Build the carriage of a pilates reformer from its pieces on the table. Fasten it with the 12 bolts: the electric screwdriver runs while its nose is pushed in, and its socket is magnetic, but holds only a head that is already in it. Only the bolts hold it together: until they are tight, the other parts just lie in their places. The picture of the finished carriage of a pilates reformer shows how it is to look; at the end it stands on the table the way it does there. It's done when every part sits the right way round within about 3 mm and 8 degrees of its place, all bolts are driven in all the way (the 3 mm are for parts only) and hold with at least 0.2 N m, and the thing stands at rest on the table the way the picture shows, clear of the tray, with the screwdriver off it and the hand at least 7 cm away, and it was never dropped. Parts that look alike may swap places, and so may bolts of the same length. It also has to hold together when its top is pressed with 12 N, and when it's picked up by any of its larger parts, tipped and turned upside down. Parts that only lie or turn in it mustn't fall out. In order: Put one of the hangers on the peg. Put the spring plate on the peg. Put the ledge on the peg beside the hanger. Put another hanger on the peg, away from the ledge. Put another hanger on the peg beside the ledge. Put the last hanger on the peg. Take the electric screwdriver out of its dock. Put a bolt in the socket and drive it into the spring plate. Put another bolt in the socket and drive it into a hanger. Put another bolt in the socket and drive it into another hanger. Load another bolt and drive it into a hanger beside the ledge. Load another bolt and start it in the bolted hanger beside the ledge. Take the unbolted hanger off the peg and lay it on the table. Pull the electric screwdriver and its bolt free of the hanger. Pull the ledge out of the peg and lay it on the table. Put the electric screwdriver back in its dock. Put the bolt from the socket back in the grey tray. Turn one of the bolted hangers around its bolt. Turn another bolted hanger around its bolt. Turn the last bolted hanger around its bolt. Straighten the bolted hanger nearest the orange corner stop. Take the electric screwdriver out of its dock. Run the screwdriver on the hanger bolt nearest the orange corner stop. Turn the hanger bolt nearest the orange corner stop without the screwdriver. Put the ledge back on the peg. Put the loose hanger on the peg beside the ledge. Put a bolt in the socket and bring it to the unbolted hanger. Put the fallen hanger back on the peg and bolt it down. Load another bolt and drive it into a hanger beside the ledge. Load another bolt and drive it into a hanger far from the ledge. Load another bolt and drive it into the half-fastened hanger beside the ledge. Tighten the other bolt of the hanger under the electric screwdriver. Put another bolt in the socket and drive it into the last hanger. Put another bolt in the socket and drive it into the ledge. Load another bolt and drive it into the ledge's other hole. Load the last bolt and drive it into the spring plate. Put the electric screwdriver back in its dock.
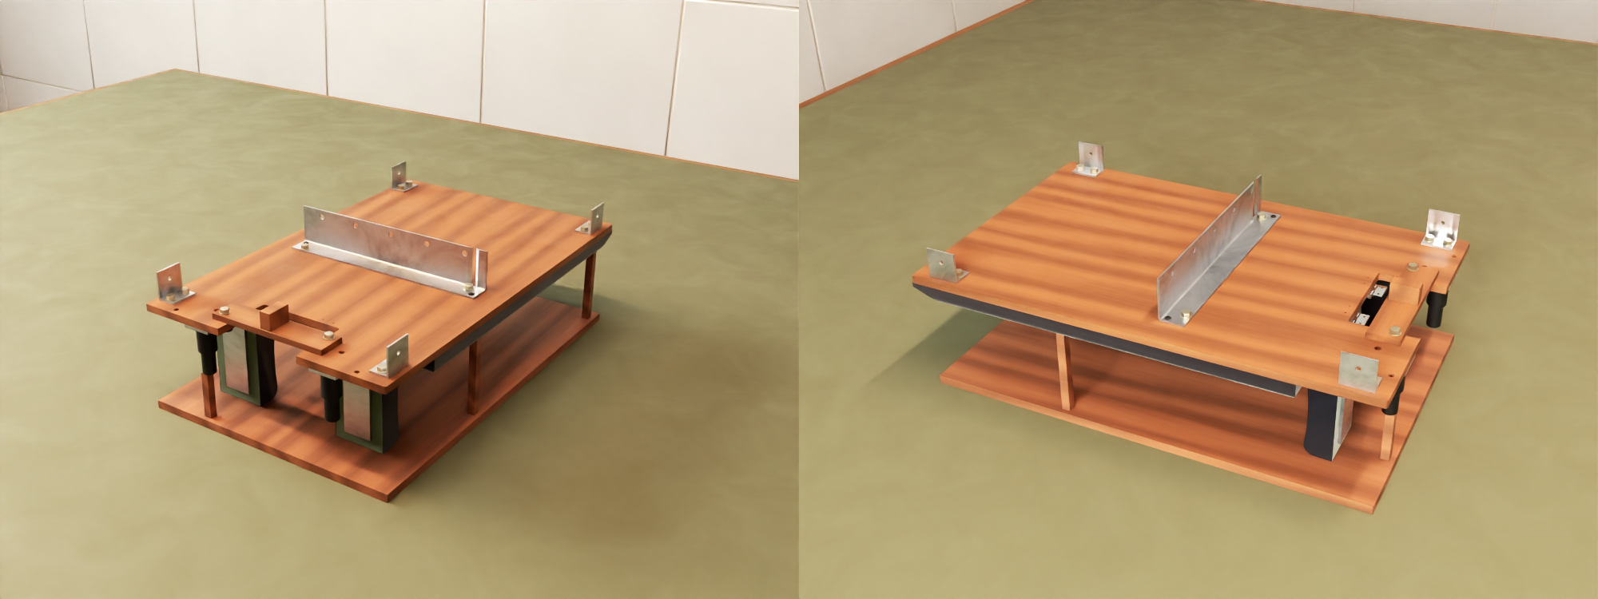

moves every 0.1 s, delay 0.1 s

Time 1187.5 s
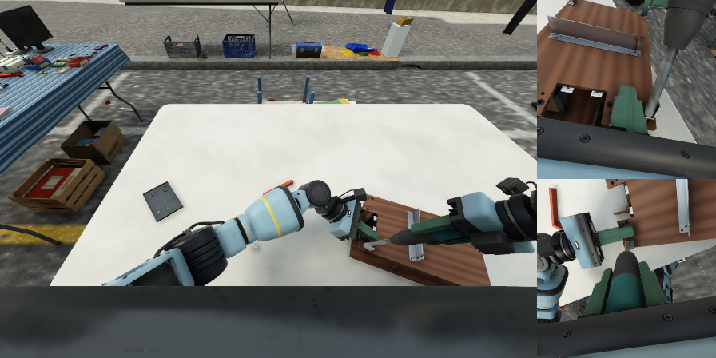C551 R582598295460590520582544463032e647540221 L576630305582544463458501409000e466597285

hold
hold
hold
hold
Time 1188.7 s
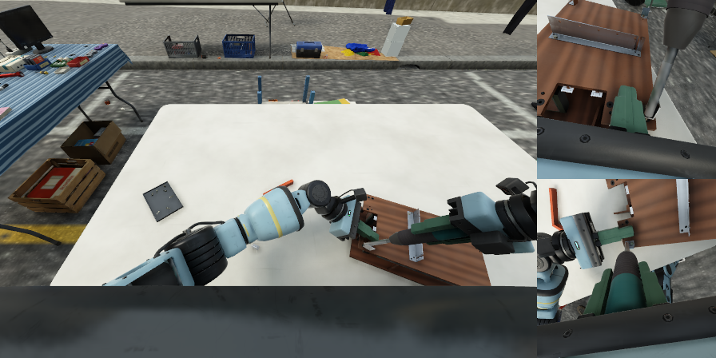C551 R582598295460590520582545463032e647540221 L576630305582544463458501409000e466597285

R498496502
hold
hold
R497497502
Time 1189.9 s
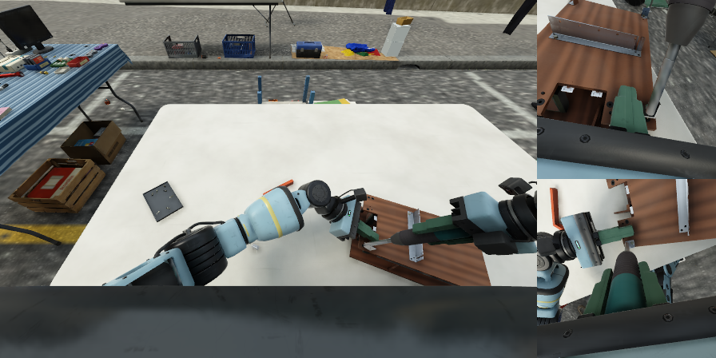C551 R582598295460589520582545463032e647540220 L576630305582544463458501409000e466597285

hold
hold
hold
hold
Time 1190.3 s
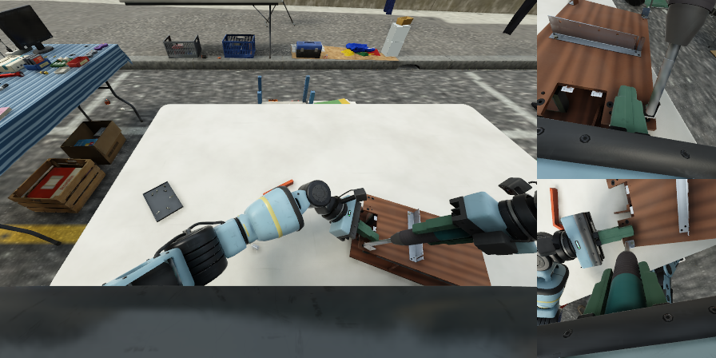C551 R582598295460589520582545463032e647540220 L576630305582544463458501409000e466597285

hold
hold
hold
hold
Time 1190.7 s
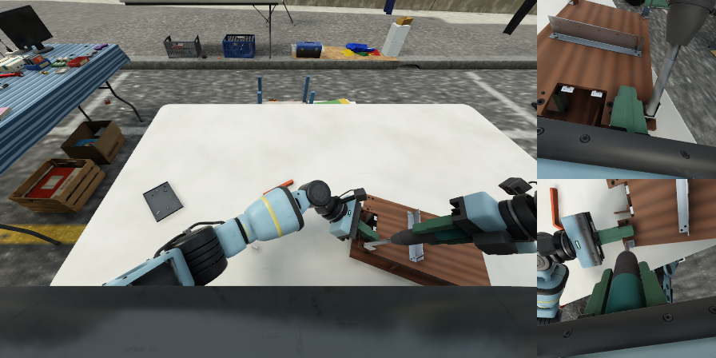C551 R582598295460589520582545463032e647540220 L576630305582544463458501409000e466597285

hold
hold
hold
hold
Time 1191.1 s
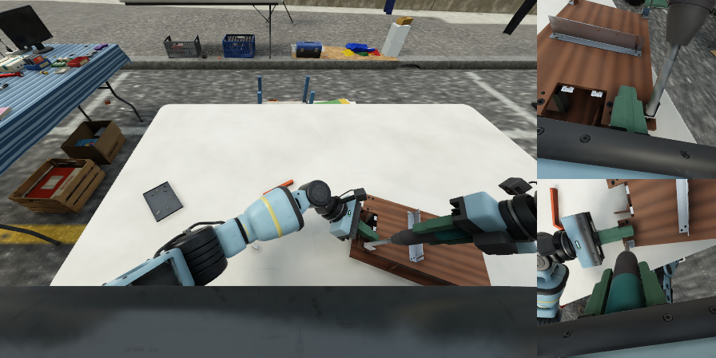C551 R582598295460589520582545463032e647540220 L576630305582544463458501409000e466597285

hold
hold
hold
hold
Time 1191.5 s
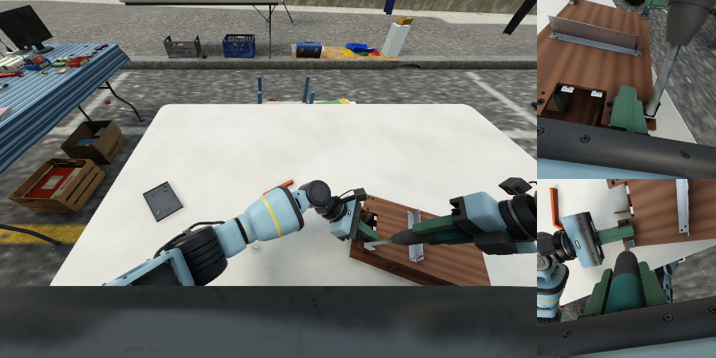C551 R582598295460589520582545463032e647540220 L576630305582544463458501409000e466597285

hold
hold
hold
hold
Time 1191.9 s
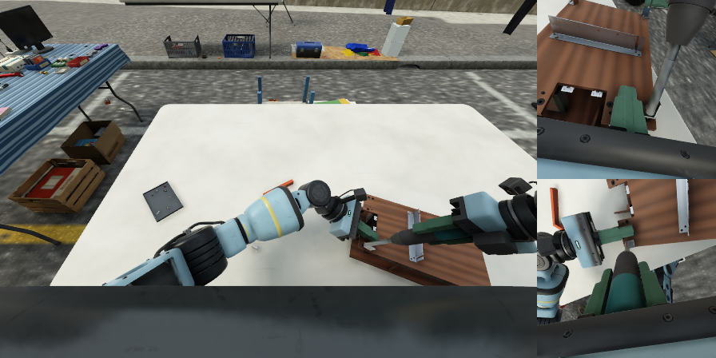C551 R582598295460589520582545463032e647540220 L576630305582544463458501409000e466597285

hold
hold
hold
hold
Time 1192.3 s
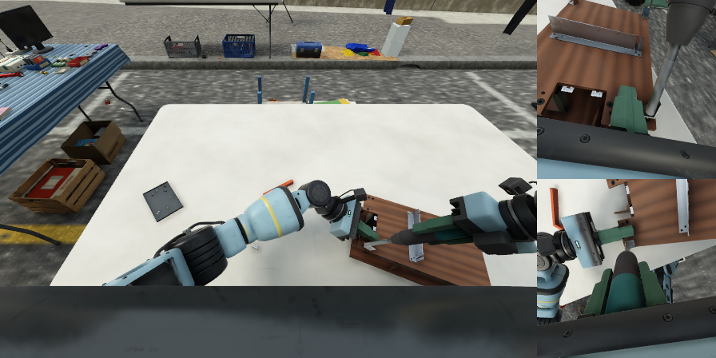C551 R582598295460589520582545463032e647540220 L576630305582544463458501409000e466597285

hold
hold
hold
hold
